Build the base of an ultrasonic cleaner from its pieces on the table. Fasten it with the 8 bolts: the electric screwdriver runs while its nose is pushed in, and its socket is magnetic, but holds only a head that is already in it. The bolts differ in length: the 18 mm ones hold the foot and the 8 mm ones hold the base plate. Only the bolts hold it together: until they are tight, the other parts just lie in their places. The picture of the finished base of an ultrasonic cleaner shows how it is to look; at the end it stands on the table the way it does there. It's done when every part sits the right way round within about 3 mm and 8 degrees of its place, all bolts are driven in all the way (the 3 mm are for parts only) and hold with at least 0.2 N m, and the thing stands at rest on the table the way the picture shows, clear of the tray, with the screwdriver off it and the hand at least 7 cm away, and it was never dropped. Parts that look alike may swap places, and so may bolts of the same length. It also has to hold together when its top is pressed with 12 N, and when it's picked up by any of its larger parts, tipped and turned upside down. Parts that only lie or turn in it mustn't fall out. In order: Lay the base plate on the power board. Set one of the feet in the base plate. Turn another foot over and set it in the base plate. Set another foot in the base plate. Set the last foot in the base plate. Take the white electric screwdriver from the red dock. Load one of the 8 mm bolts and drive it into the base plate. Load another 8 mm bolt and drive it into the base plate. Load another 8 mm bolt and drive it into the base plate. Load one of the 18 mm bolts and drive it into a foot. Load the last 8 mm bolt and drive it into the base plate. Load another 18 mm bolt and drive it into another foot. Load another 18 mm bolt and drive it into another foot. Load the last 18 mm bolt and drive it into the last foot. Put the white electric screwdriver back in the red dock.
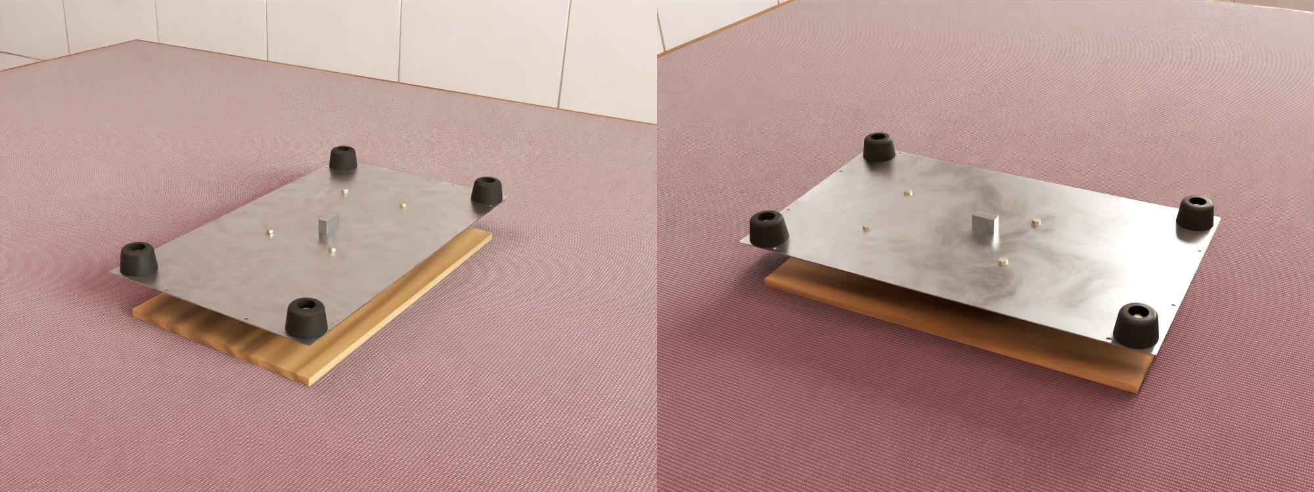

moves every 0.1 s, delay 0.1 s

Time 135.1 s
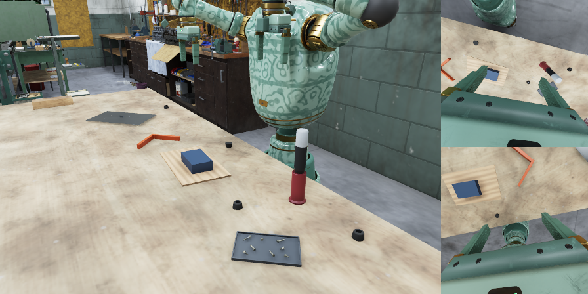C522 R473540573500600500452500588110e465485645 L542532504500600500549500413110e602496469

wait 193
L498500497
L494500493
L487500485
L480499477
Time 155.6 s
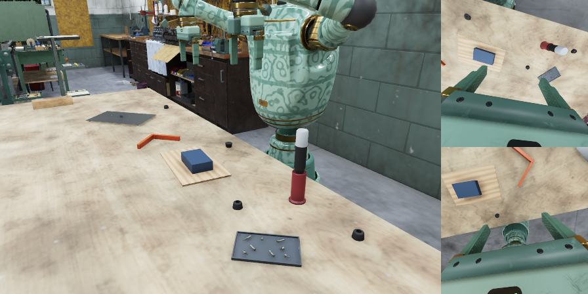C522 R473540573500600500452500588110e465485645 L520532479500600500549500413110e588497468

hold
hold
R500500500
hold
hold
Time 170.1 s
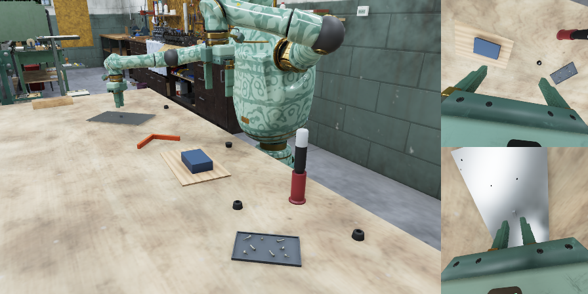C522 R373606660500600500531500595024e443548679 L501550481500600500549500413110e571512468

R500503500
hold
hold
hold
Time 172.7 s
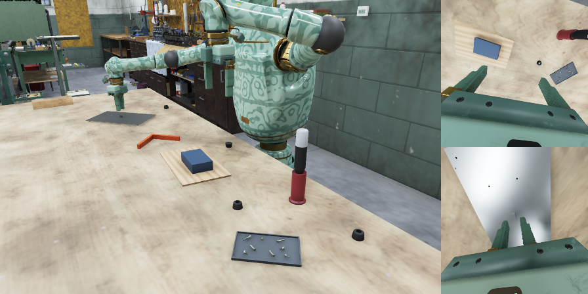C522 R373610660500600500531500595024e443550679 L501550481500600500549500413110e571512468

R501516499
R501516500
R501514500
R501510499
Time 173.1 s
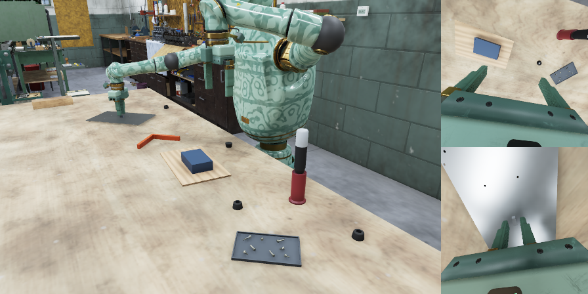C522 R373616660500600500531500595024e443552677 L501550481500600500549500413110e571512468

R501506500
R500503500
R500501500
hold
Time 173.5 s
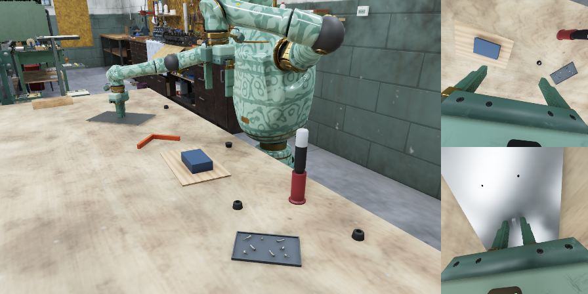C522 R373619660500600500531500595024e443554676 L501550481500600500549500413110e571512468

R501499501500500500476
hold
R500500500
hold
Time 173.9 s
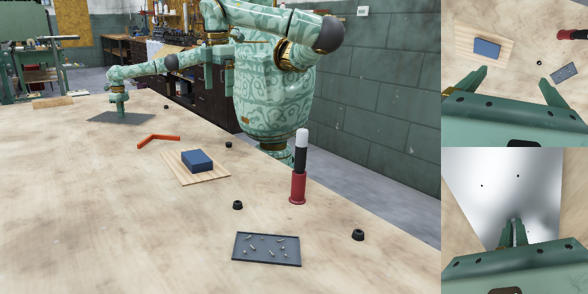C522 R373619660500600500531500595007e443554677 L501550481500600500549500413110e571512468

hold
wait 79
R500498500
R500495500
R500489500
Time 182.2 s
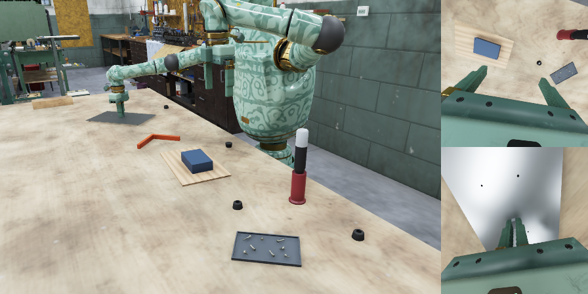C522 R373619660500600500531500595007e443554676 L501550481500600500549500413110e571512468

R500483500
R500481500
R500485500
R500490500
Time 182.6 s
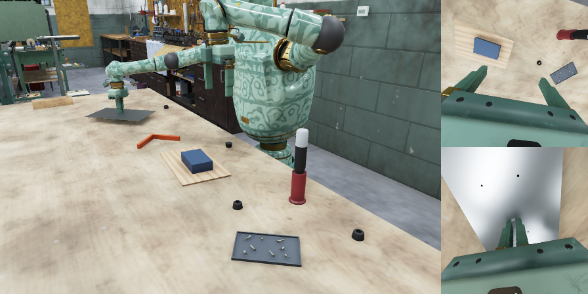C522 R373613660500600500531500595007e443552678 L501550481500600500549500413110e571512468

hold
hold
R501498501
hold
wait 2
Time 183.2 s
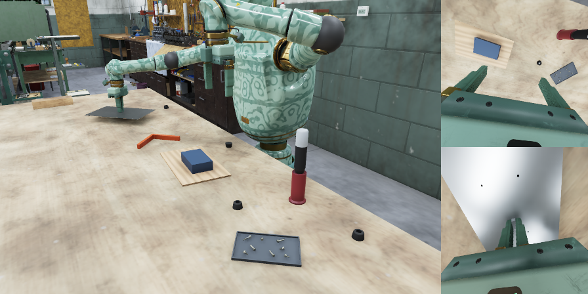C522 R373612660500600500531500595007e443551678 L501550481500600500549500413110e571512468

hold
B500501500
B497507500
B491517500
B486528500
B482537500
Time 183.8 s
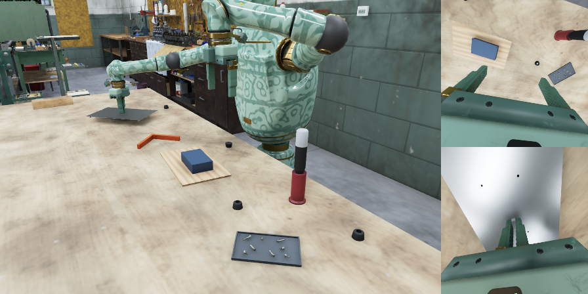C522 R377613657500600500531500595007e446551676 L505550478500600500549500413110e573512466

B480541499
B479543499
B480540499
R501498500 B483534500
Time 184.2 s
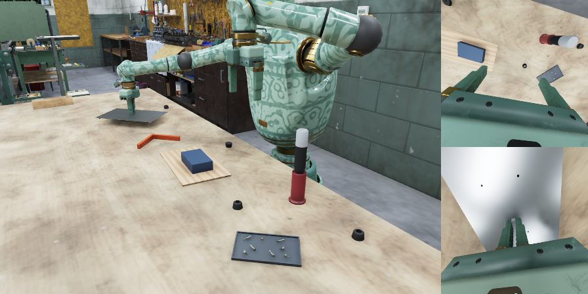C522 R393612646500600500531500595007e461551666 L521550467500600500549500413110e588512455

B488525500
B493514500
hold
hold
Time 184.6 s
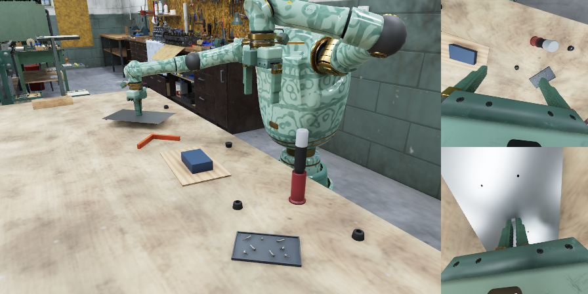C522 R401612640500600500531500595007e471551659 L529550461499600500549500413110e598512448

hold
hold
hold
hold
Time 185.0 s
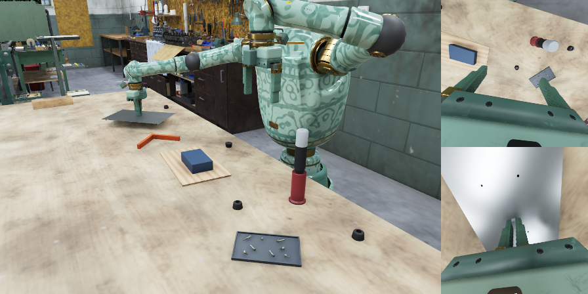C522 R401612640500600500531500595007e471551659 L529550461500600500549500413110e598512448

hold
hold
hold
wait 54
R502497499500499500500
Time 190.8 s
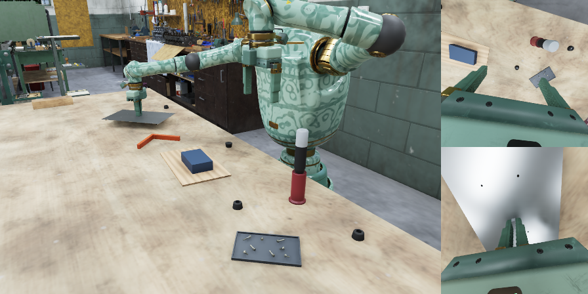C522 R401612640500600500531500595007e471551659 L529550461500600500549500413110e598512448

R504496495500497500500
R507495490500495500500
R513493481500491500500
R518492474500486500500
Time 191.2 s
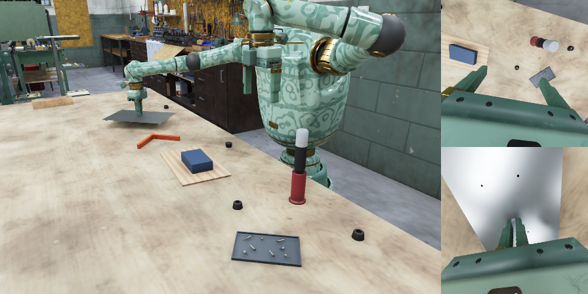C522 R403611637500600500526500597007e472551660 L529550461500600500549500413110e598512448

R521491467500483500500
R523491463500481500500
R525490461499480499500
R525490462499480499500
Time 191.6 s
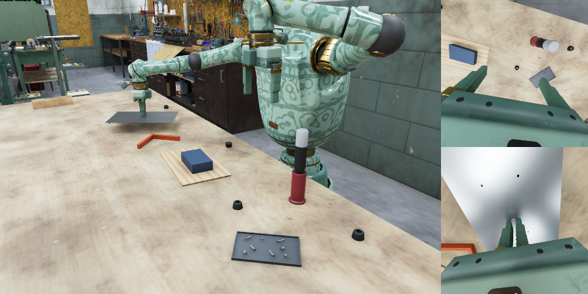C522 R412608623499600501500499600007e473551662 L529550461500600500549500413110e598512448

R525491462500480500500
R524492462500480500500
R523493461500480499500
R523493461500480499500
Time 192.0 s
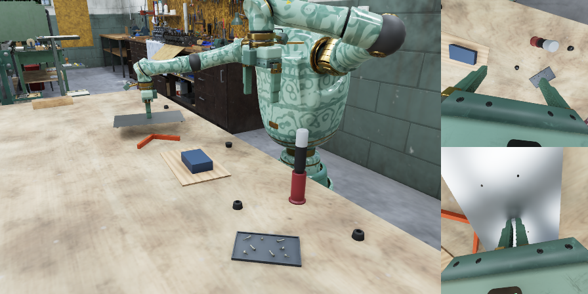C522 R422605607499600500471500596007e472552660 L529550461500600500549500413110e598512448

R523493461500480500500
R523493462499480500500
R524493463499480500500
R524494462500480500500
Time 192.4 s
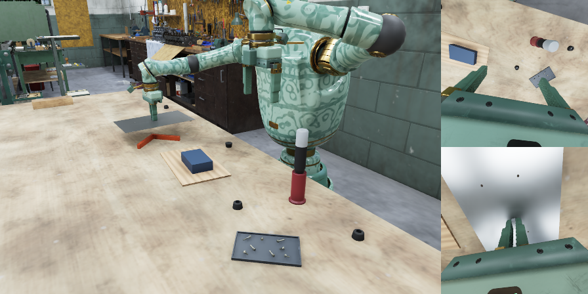C522 R431603591500600500444500583007e470553653 L529550461500600500549500413110e598512448

R524495461500480500500
R523495460499480500500
R524496461499480500500
R525496461500480500500
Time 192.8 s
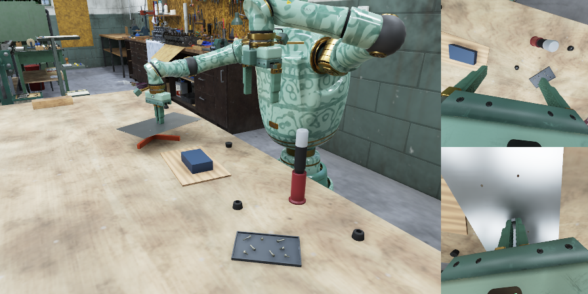C522 R440602574500600500422500563007e467554643 L529550461500600500549500413110e598512448

R525495461500481500500
R524494461500481500500
R524496461499480500500
R523497461499480500500
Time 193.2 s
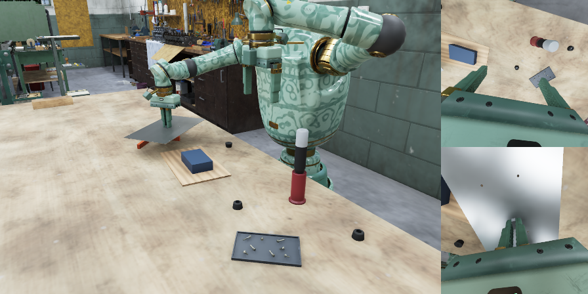C522 R450601557500600500407500538007e466555629 L529550461500600500549500413110e598512448

R524497462499480501500e507506464
R524498463500480501500
R524499463500480500500
R524499462500481500500
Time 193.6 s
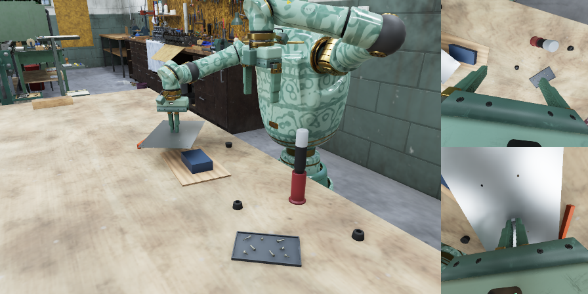C522 R460601541500600500400500508007e469557614 L529550461500600500549500413110e598512448

R524499461499481500500
R524500462499481500500
R523501464499481500500
R521502467499483501500
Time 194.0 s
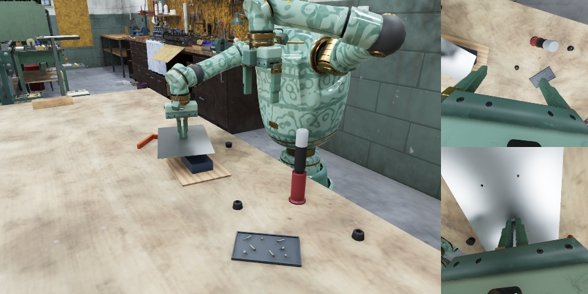C522 R470602525501600500402501480007e475557598 L529550461500600500549500413110e598512448

R517505474499487501500
R513508482499491500500
R508510490500495500500
R504510496500498500500
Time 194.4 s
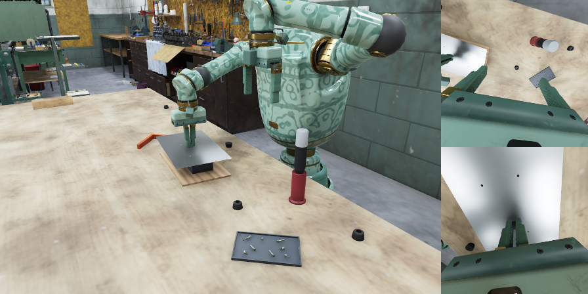C522 R476605515500600500407500462007e481558587 L529550461500600500549500413110e598512448

R501508499
R500505500
R500503500
hold
